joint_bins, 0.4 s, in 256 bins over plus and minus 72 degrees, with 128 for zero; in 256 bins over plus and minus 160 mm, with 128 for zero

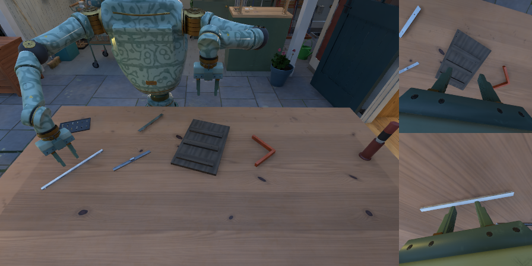R joints 90 34 -112 61 -93 61 133, 616 -270 49, 14 17 -98, -80 60 -1, 43. L joints 87 66 -71 122 134 -124 99, 411 297 248, 0 0 -100, 0 100 0, 60. Torso joints 307. Base. Camera 1120 262 690, -72 1 -69, 0 100 1

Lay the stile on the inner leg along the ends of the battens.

129 122 125 121 127 134 80 77 128 128 128 128 128 128 128 139 128 128 128 128
